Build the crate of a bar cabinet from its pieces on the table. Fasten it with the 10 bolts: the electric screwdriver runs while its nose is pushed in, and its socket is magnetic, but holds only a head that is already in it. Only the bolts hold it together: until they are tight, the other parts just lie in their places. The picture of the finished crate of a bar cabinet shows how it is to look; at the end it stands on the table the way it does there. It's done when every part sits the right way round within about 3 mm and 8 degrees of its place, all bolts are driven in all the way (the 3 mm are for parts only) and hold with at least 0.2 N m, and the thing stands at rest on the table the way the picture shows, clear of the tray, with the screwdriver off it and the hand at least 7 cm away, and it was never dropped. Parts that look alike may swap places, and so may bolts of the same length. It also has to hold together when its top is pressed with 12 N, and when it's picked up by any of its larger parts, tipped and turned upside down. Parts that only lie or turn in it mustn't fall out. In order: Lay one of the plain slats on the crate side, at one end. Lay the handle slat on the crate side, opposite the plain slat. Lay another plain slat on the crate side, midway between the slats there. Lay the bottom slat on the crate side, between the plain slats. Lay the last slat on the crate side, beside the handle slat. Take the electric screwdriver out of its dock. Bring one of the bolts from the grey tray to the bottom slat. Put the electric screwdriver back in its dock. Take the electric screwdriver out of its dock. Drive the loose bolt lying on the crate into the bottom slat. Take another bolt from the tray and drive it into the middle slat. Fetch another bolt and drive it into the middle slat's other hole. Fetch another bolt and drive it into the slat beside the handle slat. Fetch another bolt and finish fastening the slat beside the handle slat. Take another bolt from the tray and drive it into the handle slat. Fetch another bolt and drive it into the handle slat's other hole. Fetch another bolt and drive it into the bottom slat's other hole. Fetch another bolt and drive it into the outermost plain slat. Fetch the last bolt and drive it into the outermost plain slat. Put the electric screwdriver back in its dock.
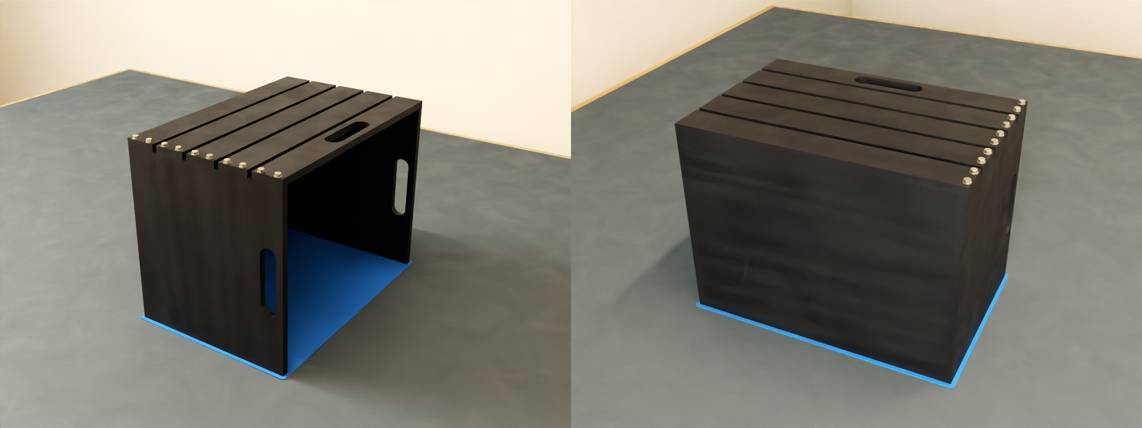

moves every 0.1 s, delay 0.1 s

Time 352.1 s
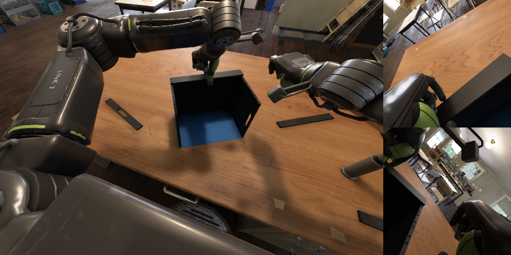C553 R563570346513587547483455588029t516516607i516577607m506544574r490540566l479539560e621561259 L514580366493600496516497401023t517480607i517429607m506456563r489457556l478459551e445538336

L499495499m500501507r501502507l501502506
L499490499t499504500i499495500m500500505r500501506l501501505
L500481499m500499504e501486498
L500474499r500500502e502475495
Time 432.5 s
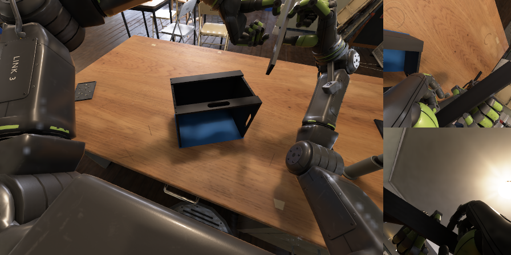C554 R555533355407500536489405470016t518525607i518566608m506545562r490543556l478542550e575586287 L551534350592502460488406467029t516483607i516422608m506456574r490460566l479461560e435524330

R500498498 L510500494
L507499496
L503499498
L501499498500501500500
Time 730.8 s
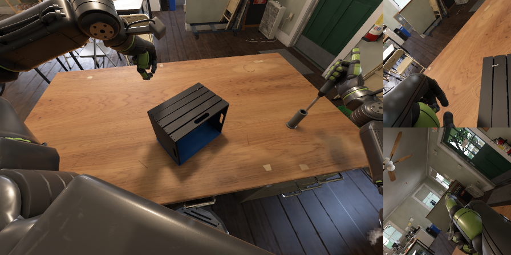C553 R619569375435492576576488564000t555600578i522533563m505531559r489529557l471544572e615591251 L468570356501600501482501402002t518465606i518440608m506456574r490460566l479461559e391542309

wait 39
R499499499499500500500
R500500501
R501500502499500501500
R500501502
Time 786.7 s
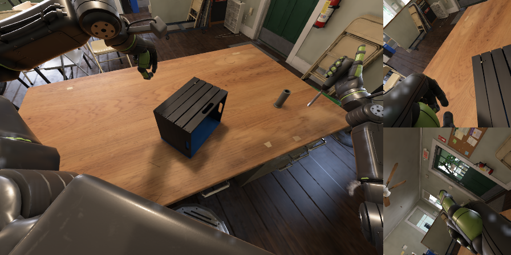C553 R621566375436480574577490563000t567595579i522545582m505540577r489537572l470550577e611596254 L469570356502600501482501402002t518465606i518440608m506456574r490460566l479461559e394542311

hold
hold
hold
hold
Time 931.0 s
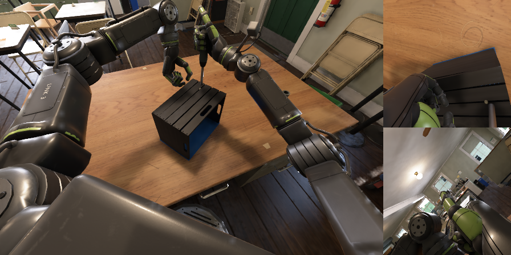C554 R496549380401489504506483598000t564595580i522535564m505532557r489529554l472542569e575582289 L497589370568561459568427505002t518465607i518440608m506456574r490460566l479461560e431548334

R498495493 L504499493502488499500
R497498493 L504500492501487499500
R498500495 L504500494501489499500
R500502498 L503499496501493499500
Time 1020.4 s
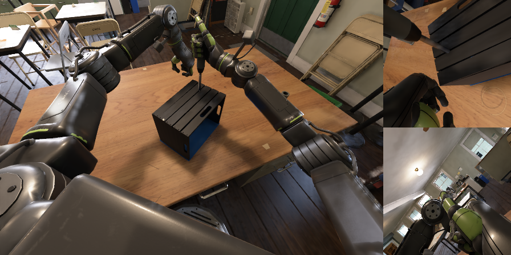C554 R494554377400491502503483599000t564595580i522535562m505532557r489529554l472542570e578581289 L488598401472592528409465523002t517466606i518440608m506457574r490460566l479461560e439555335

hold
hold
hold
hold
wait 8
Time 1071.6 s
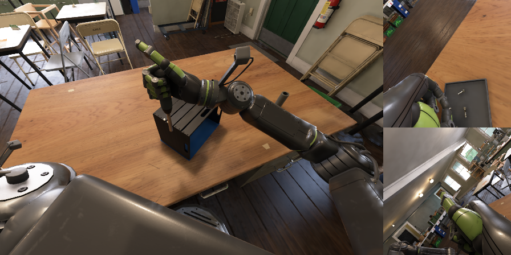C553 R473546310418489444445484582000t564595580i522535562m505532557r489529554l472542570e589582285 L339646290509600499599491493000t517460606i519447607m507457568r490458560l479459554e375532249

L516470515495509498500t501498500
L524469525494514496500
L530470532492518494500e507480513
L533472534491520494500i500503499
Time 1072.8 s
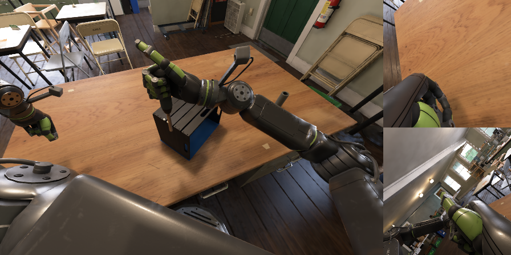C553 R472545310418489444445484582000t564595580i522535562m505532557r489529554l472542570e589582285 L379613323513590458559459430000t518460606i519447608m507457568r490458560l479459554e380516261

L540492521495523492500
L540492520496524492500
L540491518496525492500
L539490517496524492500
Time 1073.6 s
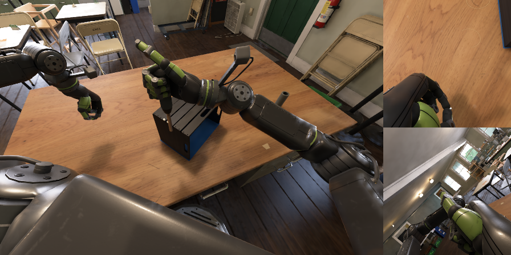C553 R472546310418489444445484582000t564595580i522535562m505532557r489529554l472542570e589582284 L411604338495583444490444418000t518460606i519447608m507457568r490458560l479459554e376535278

L538484510499524492500t499498499
L536483508500524492500
L535483507501524492500
L536483506501524492500e516534530
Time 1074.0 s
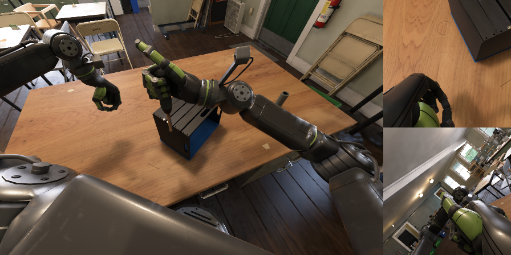C553 R472546310418489444445484582000t564595580i522535562m505532557r489529554l472542570e589582284 L427598343485584447455447428000t517460606i520447608m507457568r490458560l479459554e378550289

L536483504501524492500
L534483504501524492500
L533486503502524492500
L532491502502524491500
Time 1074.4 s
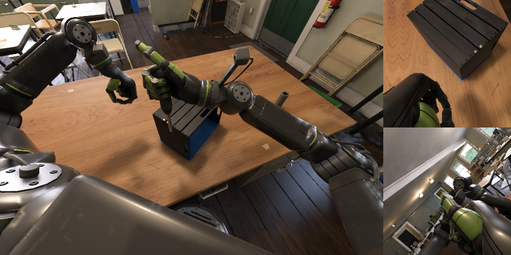C553 R472546310418489444445484582000t564595580i522535562m505532557r489529554l472542570e588582284 L441592346478587456427455449000t517460606i520447608m507457568r490458560l479459554e386563301

L531494501502524491500
L530496500503524491500e517506518
L529498500504523491500
L527499499504523491500
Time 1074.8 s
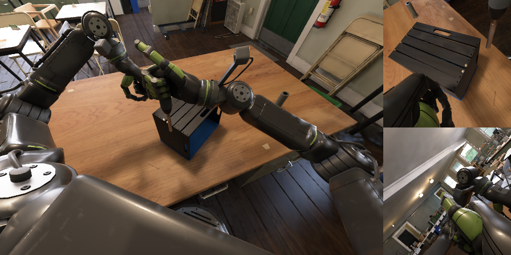C554 R472545310418489444445484582000t564595580i522535562m505532557r489529554l472542570e588581284 L454590347475591468408467478000t517460606i520447608m507457568r490458560l479459554e395568311

L527501498504523491500e516507512
L527502496504523490500t501499500
L527503495504523490500
L526504494505523490500
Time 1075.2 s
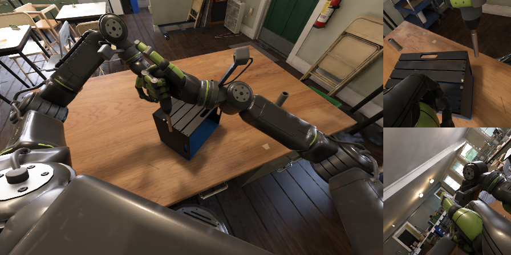C554 R472546310418489444445484582000t564595580i522535562m505532557r489529554l472542570e588582284 L465591347480596481402481509000t517460606i520447608m507457568r490458560l479459554e402572316

L525504493505523490500
L524504492505522490500
L523506493505521490500
L522508493505521490500
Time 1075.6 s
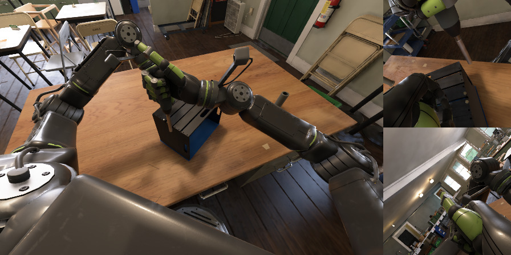C554 R472546310418489444445484582000t564595580i522535562m505532557r489529554l472542570e588582284 L476594345490599494409493541000t518460606i520447608m507457568r490458560l479459554e408577319

L518510494504517492500
L512513495502511495500
L506513497501506497500
L503510498
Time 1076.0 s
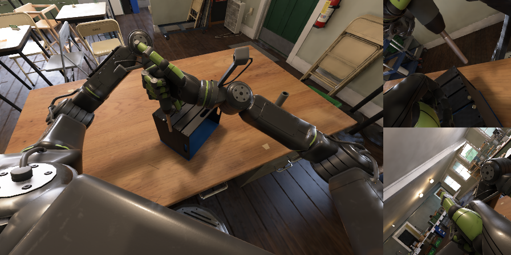C554 R472546310418489444445484582000t564595580i522535562m505532557r489529554l472542570e588582284 L483599344500600500420500560000t518460606i520447608m507457568r490458560l479459554e413581320

L501506499
hold
hold
hold
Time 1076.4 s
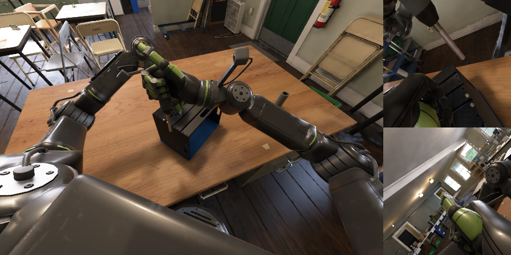C554 R472546310418489444445484582000t564595580i522535562m505532557r489529554l472542570e588582284 L483601344500600500420500560000t518460606i520447608m507457568r490458560l479459554e413583320

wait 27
L500499498
L500501498
L500503498501501500500
L500505498
L500505497500500501500
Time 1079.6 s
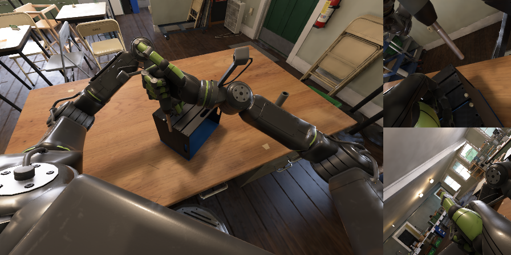C554 R472546310418489444445484582000t564595580i522535562m505532557r489529554l472542570e588582284 L483602344500600500420500561000t518460606i520447608m507457568r490458560l479459554e413583319

L500504498
L501502498
hold
hold
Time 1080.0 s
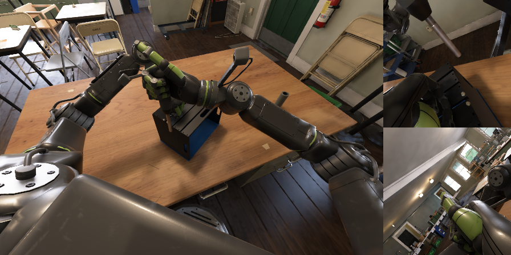C554 R472546310418489444445484582000t564595580i522535562m505532557r489529554l472542570e588582284 L483604343500600500420500561000t518460606i520447608m507457568r490458560l479459554e412584319

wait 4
Lt500498499
hold
Lt500499499i500501499
Lt500501500i500499500
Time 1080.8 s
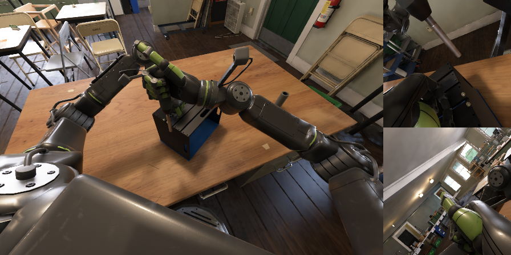C554 R472546310418489444445484582000t564595580i522535562m505532557r489529554l472542570e588582284 L483604343500600500420500561000t518460607i520448607m507457568r490458560l479459554e412584319

Lt500503500i500497500
Lt500505500i500495500
Lt500505501
Lt500504500i500497500
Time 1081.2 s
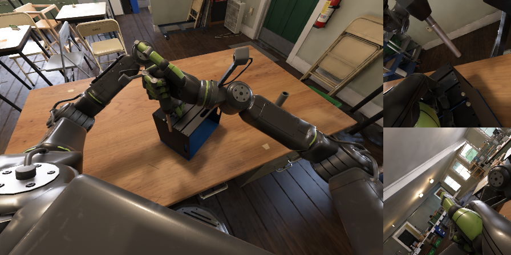C554 R472546310418489444445484582000t564595580i522535562m505532557r489529554l472542570e588582284 L483605343500600500420500561000t518464606i520444607m507457568r490458560l479459554e412584319

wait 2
Lt500499500i499499500m500500502r500500502l500500502
Lt500499500m500500503
hold
Lr500501501l500501501
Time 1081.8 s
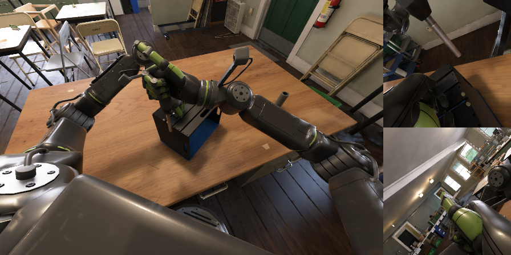C554 R472546310418489444445484582000t564595580i522535562m505532557r489529554l472542570e588582284 L483605343500600500420500561002t518466606i519441607m507457569r490459561l479459555e412584319

L500497499
L500494499
R500499502501501499500 L500489502501499499500m500500501r500500501l500500501
R500499509501502499500 L499484508503497499500i500499501m500500502r500500502l500500502
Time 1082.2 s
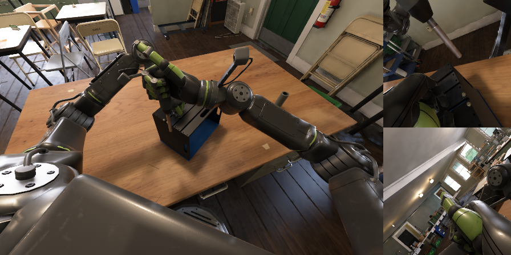C554 R472546310418489444445484582000t564595580i522535562m505532557r489529554l472542570e588582284 L483603343500600500420500560002t518466606i519441607m507457571r491459562l479460556e412583319

R500498520501504500500 L495482519505494498500
R499498531501506500500 L492484531508490497500m499500503r500500502
R498499537501508499500 L490486540510488496500r500500502l500501501
R497500538500508499500e487496508 L491487542510487496500
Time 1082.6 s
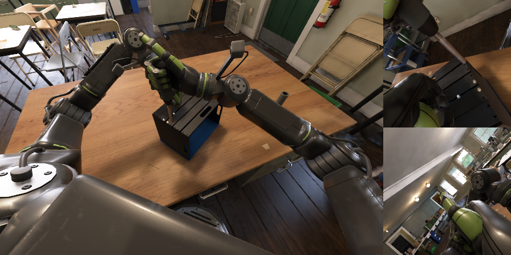C553 R471546321414490449451483586000t564595580i522535562m505532557r489529554l472542570e585582286 L481597354503600509414498551002t518465606i519440608m506457573r491459565l478460558e412580320

R498503533500507500500 L493489535509489496500
R499507525501505500500 L496492523507492497500
R499507516501504499500e491502502 L498495512505495499500
R500505509 L500497503502498500500
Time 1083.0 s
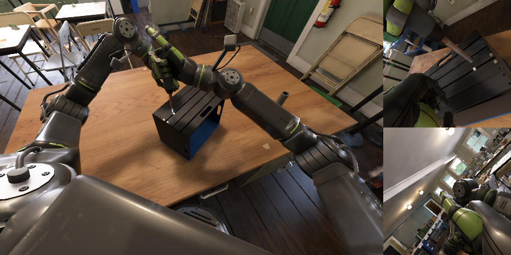C554 R470548334410490457459483590000t564595580i522535562m505532557r489529554l472542570e579582288 L478593368506598521407497538002t518465606i519440608m506457574r491459566l478461559e411578320

R501502504 L500499499
R501501500500501500500
L501499499
R500498498
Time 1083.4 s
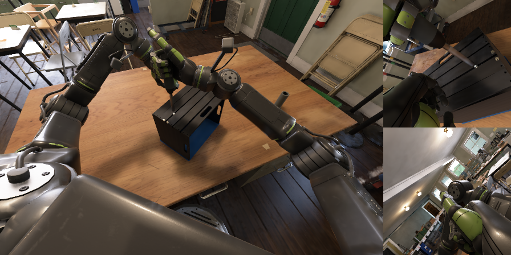C554 R470550337410490459460483590000t564595580i522535562m505532557r489529554l472542570e578583288 L478593369505598521407497537002t518465606i519440608m506457574r491459566l478461559e411578320

hold
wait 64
R501499498
R501501498
R501503499
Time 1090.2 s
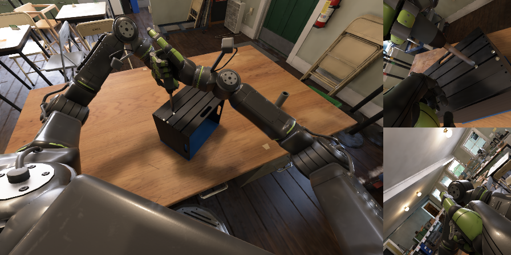C554 R470550337409490459461483590000t564595580i522535562m505532557r489529554l472542570e578583288 L478593369505598522407497537002t518465606i519440608m506457574r491459566l478461559e411578321

R502505499
R502506498
R501505498
R501503499
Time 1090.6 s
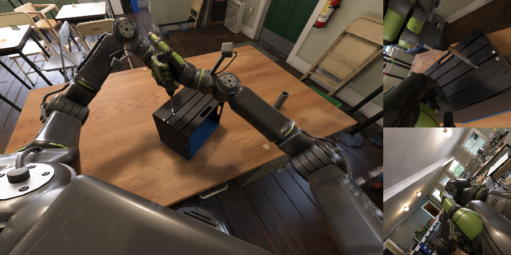C554 R470552337409490459461484590000t564595580i522535562m505532557r489529554l472542570e578585287 L478593369505598522407497537002t518465606i519440608m506457574r491459566l478461559e411578321

R501501499
R501501499
hold
hold
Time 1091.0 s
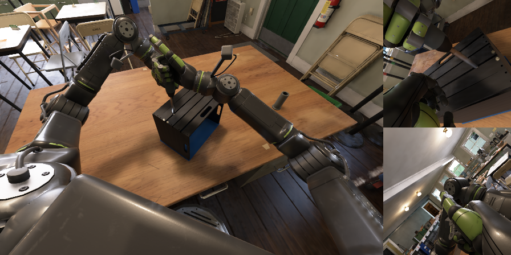C554 R470553337409491459460483590000t564595580i522535562m506532557r489529554l472542570e577586287 L478593369505597522407497537002t518465606i519440608m506457574r491459566l478461559e411578321

hold
hold
hold
hold
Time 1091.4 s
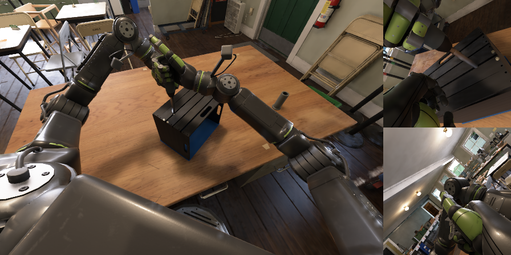C553 R470554337409491459460483590000t564595580i522535562m506532557r489529554l472542570e577586287 L478593369505598522407497537002t518465606i519440608m506457574r491459566l478461559e411578321

hold
hold
hold
hold
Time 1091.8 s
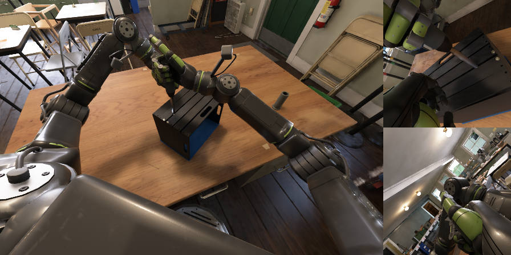C553 R470554337409491459460483590000t564595580i522535562m506532557r489529554l472542570e577586287 L478593369505597522407497537002t518465606i519440608m506457574r491459566l478461559e411578321

hold
hold
hold
hold
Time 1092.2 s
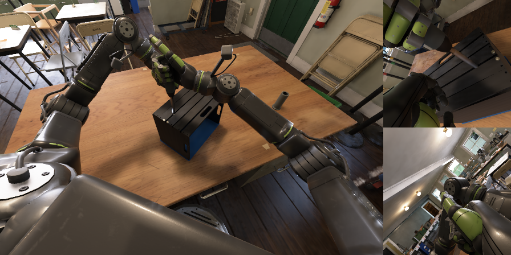C553 R470554337409491459460483590000t564595580i522535562m506532557r489529554l472542570e577586287 L478593369505597522407497537002t518465606i519440608m506457574r491459566l478461559e411578321

hold
hold
hold
hold
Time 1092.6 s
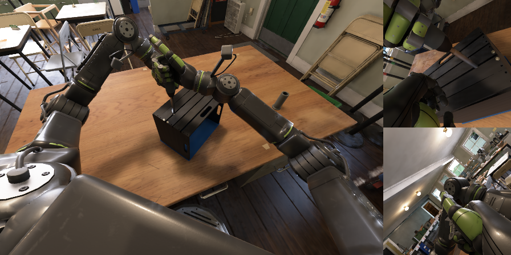C553 R470554337409491459460483590000t564595580i522535562m506532557r489529554l472542570e577586287 L478593369505597522407497537002t518465606i519440608m506457574r491459566l478461559e411578321

hold
hold
hold
hold
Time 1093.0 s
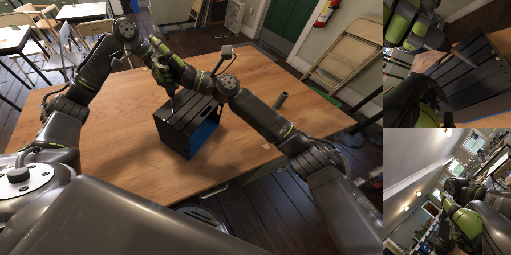C553 R470554337409491459460483590000t564595580i522535562m506532557r489529554l472542570e577586287 L478593369505597522407497537002t518465606i519440608m506457574r491459566l478461559e411578321

hold
hold
hold
hold
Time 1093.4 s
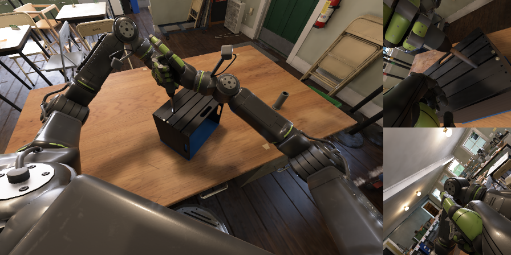C553 R470554337409491459460483590000t564595580i522535562m506532557r489529554l472542570e577586287 L478593369505597522407497537002t518465606i519440608m506457574r491459566l478461559e411578321

hold
hold
hold
hold
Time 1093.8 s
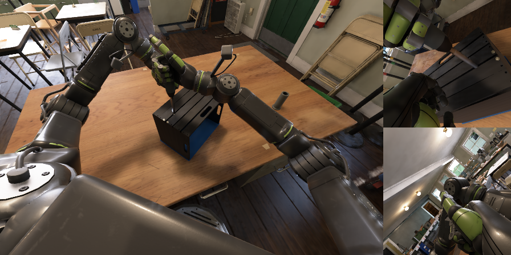C553 R470554337409491459460483590000t564595580i522535562m506532557r489529554l472542570e577586287 L478593369505597522407497537002t518465606i519440608m506457574r491459566l478461559e411578321

hold
hold
hold
hold
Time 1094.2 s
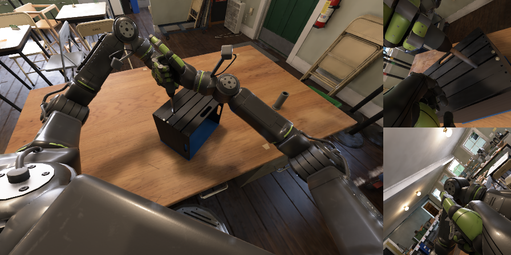C553 R470554337409491459460483590000t564595580i522535562m506532557r489529554l472542570e577586287 L478593369505597522407497537002t518465606i519440608m506457574r491459566l478461559e411578321

hold
hold
R501502499
R502503499
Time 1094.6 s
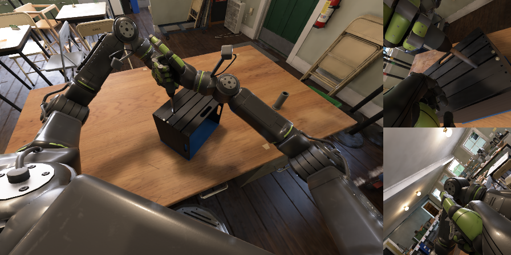C553 R470554337409491459460483590000t564595580i522535562m506532557r489529554l472542570e577586287 L478593369505597522407497537002t518465606i519440608m506457574r491459566l478461559e411578321

R502504499499500501500
R502504499
hold
hold
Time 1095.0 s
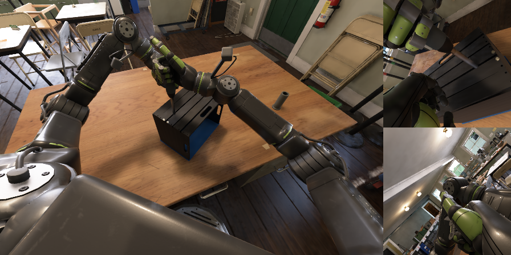C553 R471554337410490459460483590000t564595580i522535562m506532557r489529554l472542570e577587286 L478593369505597522407497537002t518465606i519440608m506457574r491459566l478461559e411578321

hold
hold
hold
hold
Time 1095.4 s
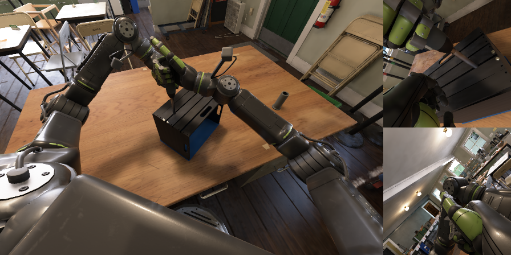C553 R471554337410490458460483590000t564595580i522535562m506532557r489529554l472542570e577587286 L478593369505597522407497537002t518465606i519440608m506457574r491459566l478461559e411578321

hold
R501501499
R501500499500500500500e500499501
R500499499
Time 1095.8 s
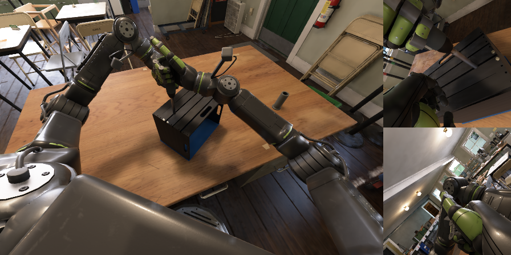C553 R471554337410491458460483590000t564595580i522535562m506532557r489529554l472542570e577587286 L478593369505597522407497537002t518465606i519440608m506457574r491459566l478461559e411578321

hold
R501499499
hold
hold
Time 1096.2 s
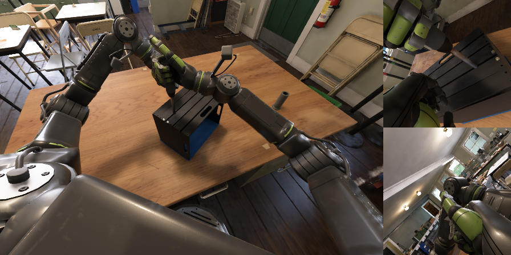C554 R470554337410491458460483590000t564595580i522535562m506532557r489529554l472542570e578586287 L478593369505598522407497537002t518465606i519440608m506457574r491459566l478461559e411578321

hold
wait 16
R501497499
R501494499
R501488497500499500500
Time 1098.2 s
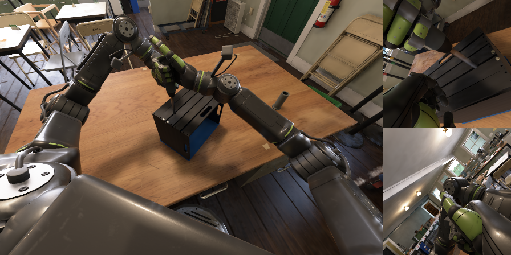C554 R471554337410491458460484590000t564595580i522535562m506532557r489529554l472542570e578586287 L478593369505598522407497537002t518465606i519440608m506457574r491459566l478461559e411578321

R501482494
R501482486501496500500 L502498494500502500500
R501486476501492500500 L503499489500505500500
R500492471500490499500e504497500 L506500481500510500500
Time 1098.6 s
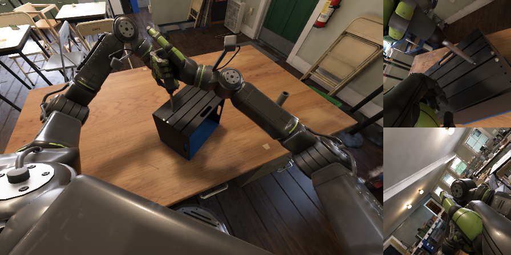C554 R471548333412490454456483588000t564595580i522535562m506532557r489529554l472542570e579583288 L478593368506598521408497539002t518465606i519440608m506457574r491459566l478461559e411578321

R499499471500490499500 L509499474500515500500
R499504477501492500500 L510499474500515500500
R500505486501495500500e499505498 L508500479500512500500
R501503493 L505500487499507500500
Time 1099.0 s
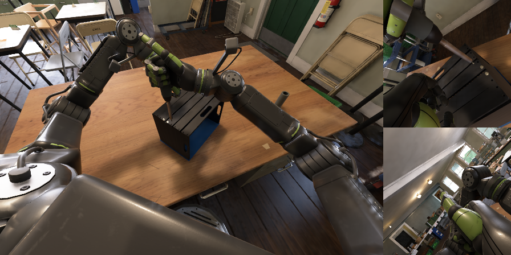C554 R471548323418490444446483582000t564595580i522535562m506532557r489529554l472542570e580584287 L482593359510597520417497556002t518465606i519440608m506457574r491459566l478461559e412579321

R501500496 L502500494499503500500
hold
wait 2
L501498498
hold
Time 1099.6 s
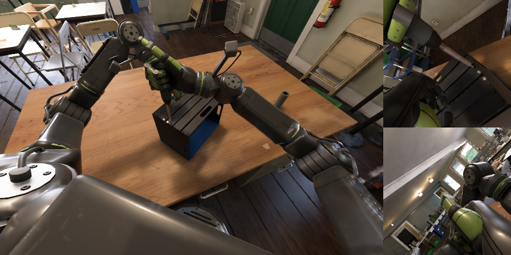C554 R471549322418491443445483582000t564595580i522535562m506532557r489529554l472542570e580584286 L482593356511598519420498560002t518465606i519440608m506457574r491459566l478461559e412579321

hold
hold
hold
hold
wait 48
